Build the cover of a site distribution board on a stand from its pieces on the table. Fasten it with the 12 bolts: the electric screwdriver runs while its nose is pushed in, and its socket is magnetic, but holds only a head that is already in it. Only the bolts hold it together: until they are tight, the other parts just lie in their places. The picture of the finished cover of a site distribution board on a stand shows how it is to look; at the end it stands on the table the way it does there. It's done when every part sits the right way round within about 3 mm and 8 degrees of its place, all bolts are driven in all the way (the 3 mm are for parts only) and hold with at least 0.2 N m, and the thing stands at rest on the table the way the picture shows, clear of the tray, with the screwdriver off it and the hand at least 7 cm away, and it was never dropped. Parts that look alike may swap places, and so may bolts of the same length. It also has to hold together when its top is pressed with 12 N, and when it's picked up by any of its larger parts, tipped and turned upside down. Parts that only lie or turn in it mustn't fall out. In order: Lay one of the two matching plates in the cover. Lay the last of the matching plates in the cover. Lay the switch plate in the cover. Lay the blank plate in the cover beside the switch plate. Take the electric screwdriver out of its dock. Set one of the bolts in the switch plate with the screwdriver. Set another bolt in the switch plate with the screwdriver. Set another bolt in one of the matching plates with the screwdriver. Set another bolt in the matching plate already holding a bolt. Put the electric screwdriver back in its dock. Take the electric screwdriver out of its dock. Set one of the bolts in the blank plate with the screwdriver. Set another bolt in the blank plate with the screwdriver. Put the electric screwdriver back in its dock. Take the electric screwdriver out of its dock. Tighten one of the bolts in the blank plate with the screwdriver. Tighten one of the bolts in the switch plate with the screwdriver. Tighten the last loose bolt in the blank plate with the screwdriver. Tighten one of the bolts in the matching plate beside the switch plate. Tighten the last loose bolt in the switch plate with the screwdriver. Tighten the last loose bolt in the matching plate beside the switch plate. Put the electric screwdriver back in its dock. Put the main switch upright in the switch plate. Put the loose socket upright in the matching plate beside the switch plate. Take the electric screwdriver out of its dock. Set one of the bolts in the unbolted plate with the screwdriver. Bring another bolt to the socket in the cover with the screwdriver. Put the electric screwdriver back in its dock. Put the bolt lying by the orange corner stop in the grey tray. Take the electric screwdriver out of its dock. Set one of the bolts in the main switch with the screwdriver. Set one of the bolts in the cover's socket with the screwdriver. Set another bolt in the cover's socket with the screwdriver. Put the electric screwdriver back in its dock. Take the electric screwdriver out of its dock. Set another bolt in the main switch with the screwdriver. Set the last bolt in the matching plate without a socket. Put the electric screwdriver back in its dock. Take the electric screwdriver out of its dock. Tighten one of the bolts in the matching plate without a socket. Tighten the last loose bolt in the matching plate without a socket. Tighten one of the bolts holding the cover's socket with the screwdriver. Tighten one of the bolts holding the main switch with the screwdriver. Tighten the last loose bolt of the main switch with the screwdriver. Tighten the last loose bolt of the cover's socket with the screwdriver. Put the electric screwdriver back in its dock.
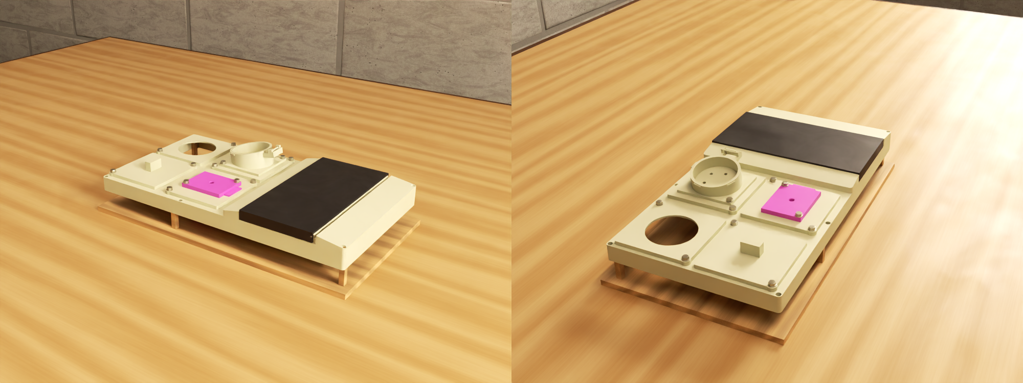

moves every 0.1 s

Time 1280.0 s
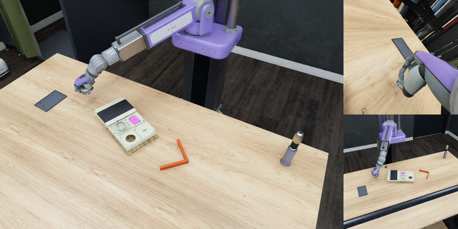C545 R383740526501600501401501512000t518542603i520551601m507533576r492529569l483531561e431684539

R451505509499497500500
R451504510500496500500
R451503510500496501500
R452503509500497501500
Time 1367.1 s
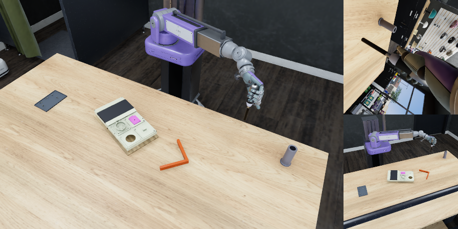C545 R574690456451531419587515453000t565596579i522549590m505539584r489537580l472540575e564670528

R500499500 B491441499
B492448499
B494455500
B495464500
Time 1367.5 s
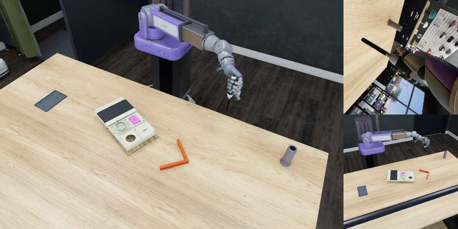C545 R557690469451531419587515453000t565596579i522549590m505539584r489537580l472540575e545670542

B496474499
B498485499
hold
hold
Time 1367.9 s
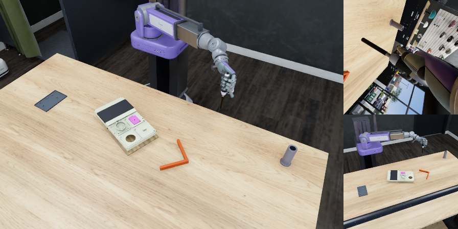C545 R553690472451531419587515453000t565596579i522549590m505539584r489537580l472540575e539670546

hold
hold
hold
hold
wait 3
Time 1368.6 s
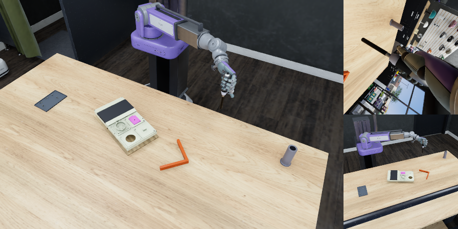C545 R552690472451531419587515453000t565596579i522549590m505539584r489537580l472540575e539670546

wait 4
R499498501
R498496501
R493495500
R486494499501501499500
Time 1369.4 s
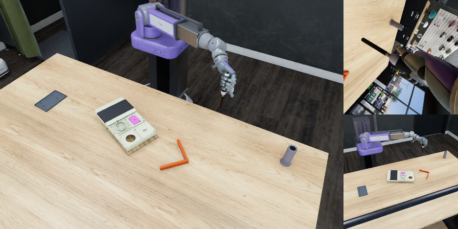C545 R551689472451531419587515453000t565596579i522549590m505539584r489537580l472540575e538670546

R477495496501503498500
R467496494501504498500
R458497492501505499500
R451497490501506500500
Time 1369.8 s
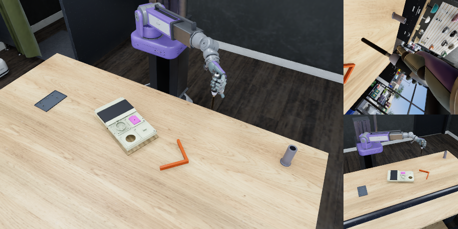C545 R538688470447533422585514449000t565596579i522549590m505539584r489537580l472540575e529668544

R449498489500507500500
R449499490500507500500
R449499492500507500500
R448497493500507500500
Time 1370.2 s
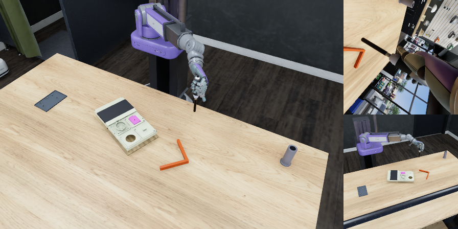C545 R516688465440533427579514441000t565596579i522549590m505539584r489537580l472540575e515668540

R448496495500507500500
R448497497500508500500
R448499499500508500500
R447501500501507500500
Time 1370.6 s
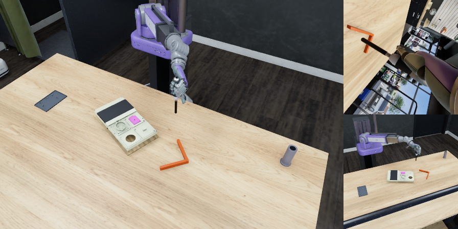C545 R494688463432533434573514433000t565596579i522548590m505539584r489537580l472540575e500668538

R446503502501507500500
R447505503500508500500
R448506504500508500500
R447506505500507500500
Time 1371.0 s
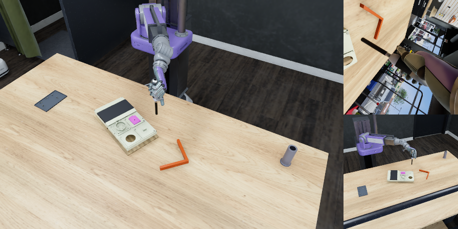C545 R471690464426533442565514425000t565596579i522548590m505539584r489537580l472540575e485670538

R448507507500507500500
R449508508500507500500
R450507509500508500500
R450506512500508500500
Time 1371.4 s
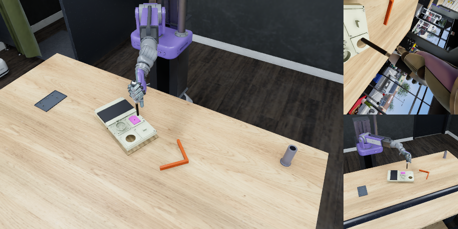C545 R449694467420533449557514419000t565596579i522548590m505539584r489537580l472540575e471674539

R450506514500507500500
R451505516501507499500
R451505517501508499500
R452506518500508500500
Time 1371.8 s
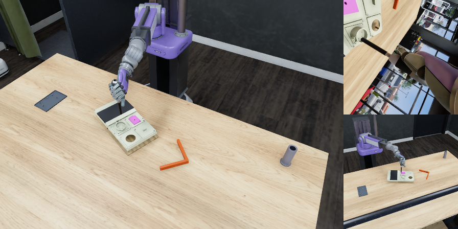C545 R427697474416534458548514414000t565596579i522548590m505539584r489537580l472540575e457676543

R452508519500508500500
R453508521500508500500
R453508523500508500500i500498496
R453507525500508500500
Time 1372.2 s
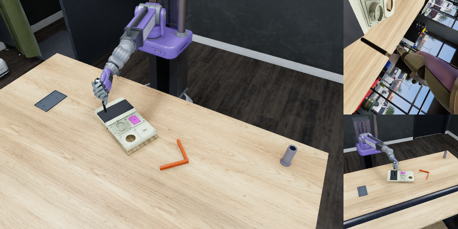C545 R407701482411533468538514409000t565596579i522548590m505539584r489537580l472540575e445680548

R453507526500508500500
R455507526500508500500
R456506528500508500500
R458505529501508499500
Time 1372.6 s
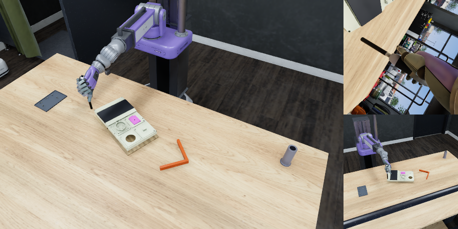C545 R387705494408533478528514405000t565596579i522548590m505539584r489537580l472540575e432683555

R458505531501508499500
R459504531500507500500
R459504533500508500500
R460504534500508500500
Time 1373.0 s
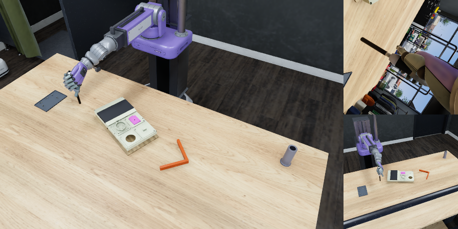C545 R369707507406533488517514403000t565596579i522548589m505539584r489537580l472540575e421685562

R462504534500508500500
R463504535500508500500
R464504536500508500500m500499495
R465505537500508500500
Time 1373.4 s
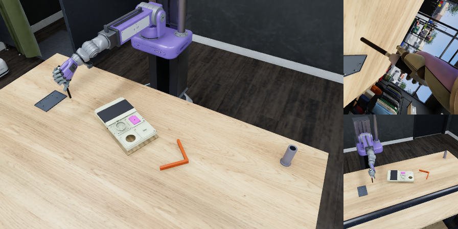C545 R353710522406533498506514401000t565596579i522548589m505539584r489537580l472540575e411687571

R468507534500507500500
R470509530500506499500i500498496
R475510523500504499500
R481510515
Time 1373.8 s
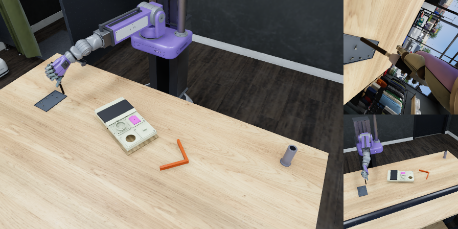C545 R340714535406533506499514401000t565596579i522548589m505539584r489537580l472540575e402690579

R489510508500501500500
R495507504
R499503502
hold
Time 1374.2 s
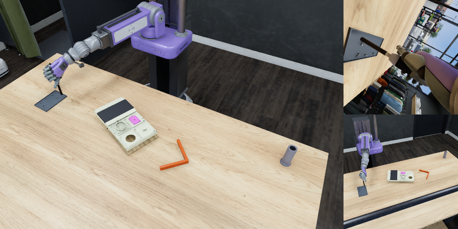C545 R337717537406533507498514401000t565596579i522548589m505539584r489537580l472540575e400693580

hold
hold
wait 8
R498501501
R495503501
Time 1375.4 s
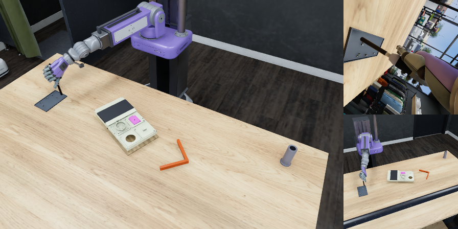C545 R336718537406533507498514401000t565596579i522548589m505539584r489537580l472540575e399693580

R491505501
R490506502
R492506502
R496505502
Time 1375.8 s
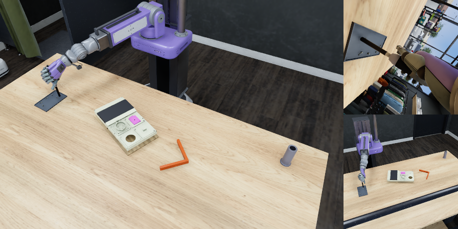C545 R332721537406533507498514401000t565596579i522548589m505539584r489537580l472540575e396696580

R499503501
R500501501
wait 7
R501499501
hold
hold
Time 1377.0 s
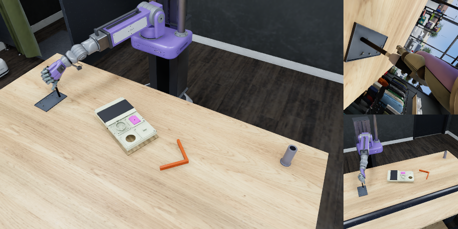C545 R332722538406533507498514401000t565596579i522548589m505539584r489537580l472540575e396697580

hold
hold
hold
R500500501
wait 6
R501500500
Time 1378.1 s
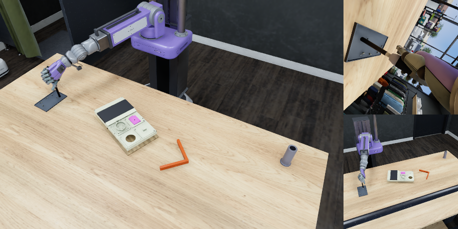C545 R332722538406533507498514401000t565596579i522548589m505539584r489537580l472540575e396697580

hold
hold
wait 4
R500497500
R501494499
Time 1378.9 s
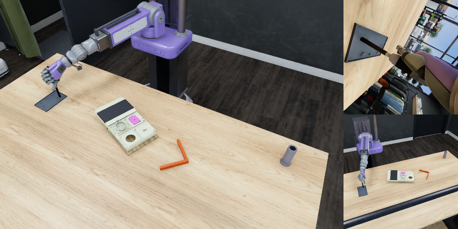C545 R332722538406533507498514401000t565596579i522548589m505539584r489537580l472540575e396697580

R503490495
R505488491499500501500
R506489490i500498496
R505493492
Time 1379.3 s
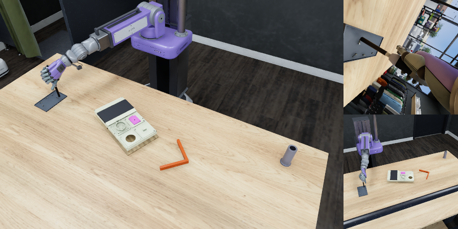C545 R334718534406532507497513401000t565596579i522548589m505538584r489537580l472540575e397694577

R503496495
hold
hold
R501499501
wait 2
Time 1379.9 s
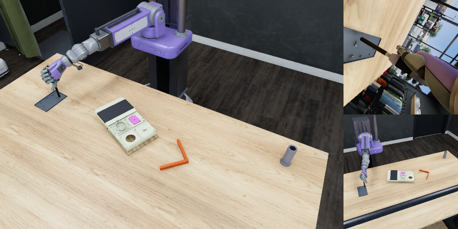C545 R335717533405532507497513401000t565596579i522548589m505538584r489537580l472540575e398694576

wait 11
R499499502
R496500503
R493501505
R490503507
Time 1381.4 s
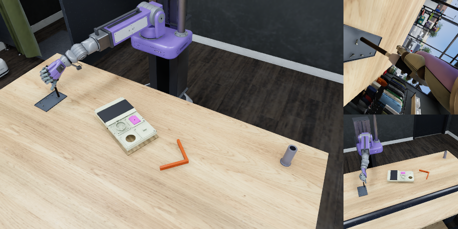C545 R333718534406532507497513401000t565596579i522548589m505538584r489537580l472540575e397694577

R490503507
R491502506
R494502504
R498502502
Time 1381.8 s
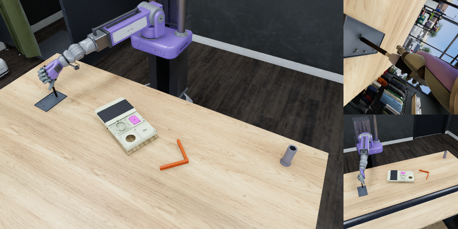C545 R329720536406532507498513401000t565596579i522548589m505538584r489537580l472540575e393695578

R500501501
R500501501
hold
R500500500
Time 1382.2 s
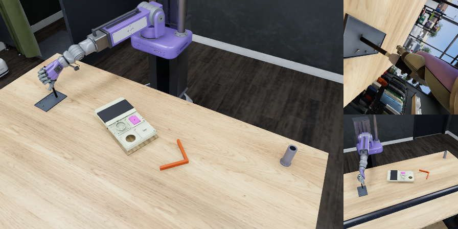C545 R329721536405532507498513401000t565596579i522548589m505538584r489537580l472540575e393696578

R500499500
hold
hold
hold
hold
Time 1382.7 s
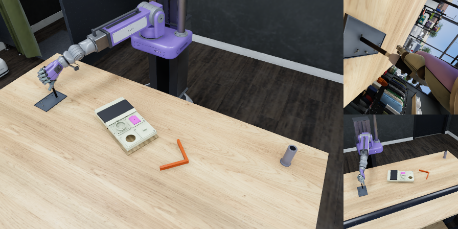C545 R329721536406532507498513401000t565596579i522548589m505538584r489537580l472540575e393696578

R501500501500498500500
R503501500500492500500
R505501500500486499500
R506501500500483500500r500499496
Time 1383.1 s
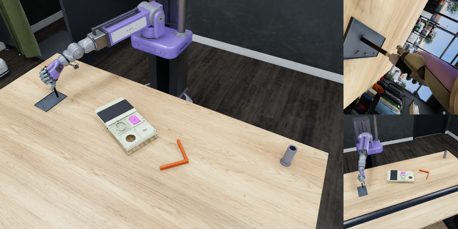C545 R331721535406533493512513402000t565596579i522548589m505538583r489537580l472540575e392696582

R506500500500483500500
R507500500500483500500
R508500499499482500500
R508500499499482500500i500498496
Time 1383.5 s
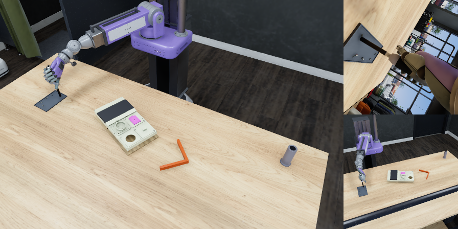C545 R334721533410533470536512407000t565596579i522548589m505538583r489537579l472540575e388696589

R508500499500482500500m500499495
R509499499500481500500
R509499499499482500500
R508499500499489500500i500498496
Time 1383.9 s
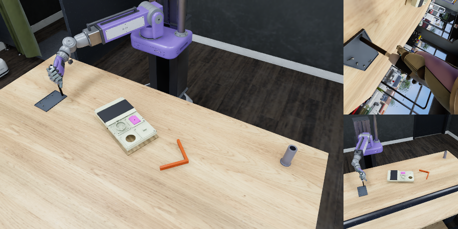C545 R338721532420532448557511419000t565596579i522547589m505538583r489537579l472540575e382696594

R506498501
R506499502
R505499502
R505499501
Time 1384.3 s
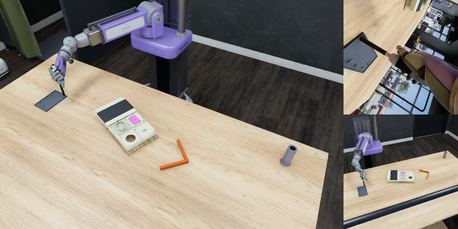C545 R340720532421532447559511420000t565596579i522547589m505538583r489537579l472540575e383697595

R504499500
hold
R502498501
R502497501
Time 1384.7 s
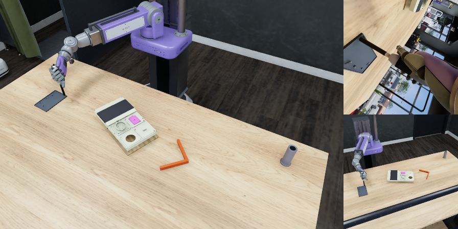C545 R341720532421531447559512420000t565595579i522547589m505538583r489537579l472540574e384697595

R501496501
R501495501i500498496
R500494501
R497496501501501498500
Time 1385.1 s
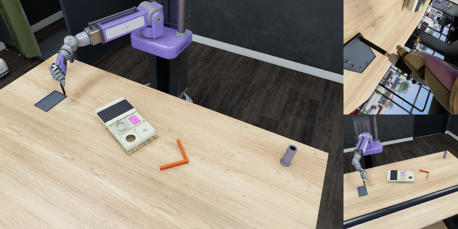C545 R341719532421532447558511420000t565596579i522547588m505538583r489536579l472540574e384695595

R493499500502503495500m500499495
R488501500502505491500
R484502500503507487500i500498496
R481503500504508486500
